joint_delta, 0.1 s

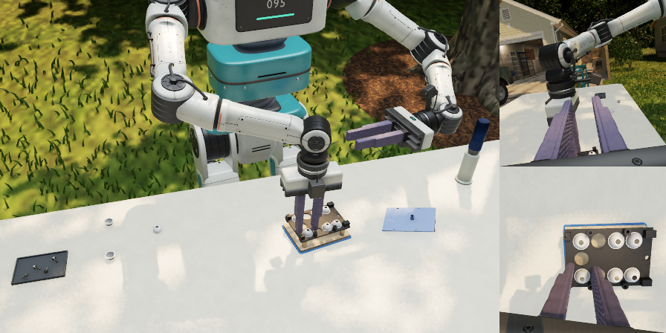R joints 74 16 -94 79 -103 79 -107, 482 -48 54, -1 1 -100, 14 99 0, 27. L joints 32 53 -51 92 -26 60 -101, 432 88 235, 1 -100 0, -100 -1 0, 30. Torso joints 393. Base. Camera 1190 -456 831, -75 28 -60, 35 94 0

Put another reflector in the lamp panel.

R513522507533507514516517
